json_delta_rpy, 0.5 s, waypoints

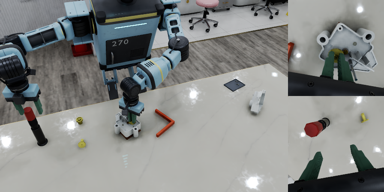R 475 -519 268, 0 0 -100, 29 96 0, 62. L 489 -109 79, 0 0 -100, -75 -66 0, 10. Camera 1219 -309 910, -70 25 -67, 34 94 0

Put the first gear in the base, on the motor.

{"right": {"position": {"x": 0.0, "y": 0.3, "z": 0.2}}, "left": {"position": {"x": -1.7, "y": -0.3, "z": -3.9}, "rotation": {"roll": 0.3, "pitch": 0.2, "yaw": 0.4}, "grip": 0.00}}
